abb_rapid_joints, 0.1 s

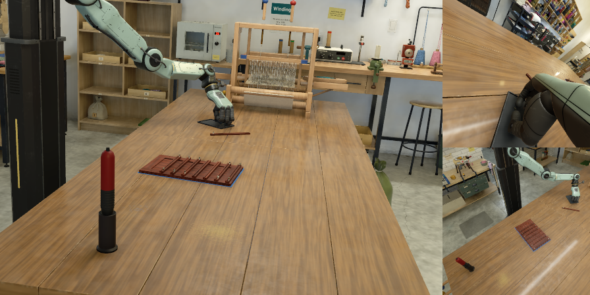R joints -60 45 39 -38 -87 96, 515 512 1, 1 0 -100, 84 -54 1, 2, tips 22 41 129, 24 72 131, 8 52 90, -13 49 79. Torso joints 610. Base. Camera 1140 -1741 566, -26 93 -28, 96 29 7
MoveAbsJ [-60.4,44.7,39.2,-37.6,-87.1,96.3], vmax, fine, tool0;
g_MoveTo 2.4;
Set_thumb [21.9,40.7,128.5];
Set_index [23.9,72.3,130.9];
Set_middle [7.8,52.1,89.7];
Set_ring [-13.5,48.6,79.3];
Set_torso [610.5];
Set_base [0.0,0.0,0.0];

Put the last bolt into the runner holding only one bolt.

MoveAbsJ [-60.6,44.7,38.6,-38.1,-86.6,96.9], vmax, fine, tool0;
g_MoveTo 3.2;
Set_thumb [22.0,41.5,128.5];
Set_index [23.0,74.7,132.5];
Set_middle [7.4,52.1,89.1];
Set_ring [-13.5,48.6,79.4];
Set_base [0.2,0.0,0.0];
